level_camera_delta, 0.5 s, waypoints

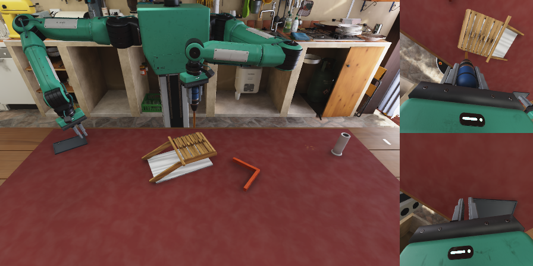R -564 623 818, 17 98 8, -72 18 -67, 12. L -20 431 823, -1 100 1, -86 0 -52, 36. Base. Camera 700, 0 60 80, 100 -1 0

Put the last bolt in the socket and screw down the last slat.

R350534522495541520500 L500498500500500500490 B500500500
